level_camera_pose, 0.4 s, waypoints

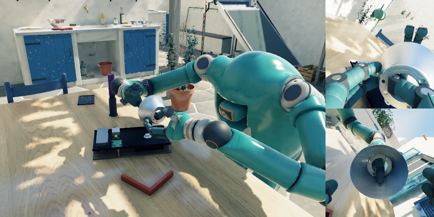R -52 339 812, 52 0 -85, -43 -87 -26, 118, tips 0 -68 146, 12 67 147, -12 67 146. L -34 356 733, -76 15 64, 46 -57 68, 0, tips 0 7 144, 12 -5 146, -12 -7 146. Base. Camera 590, 1 39 92, 100 -1 0
R487585453552500415457413474118t500500500i500500500m500500500 L492589433424515564546443568000t500500500i500500500m500500500 B500500500

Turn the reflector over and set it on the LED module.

R491585446550500414457413475118i500499500m500499500 Lt500497499i500504499m500503499
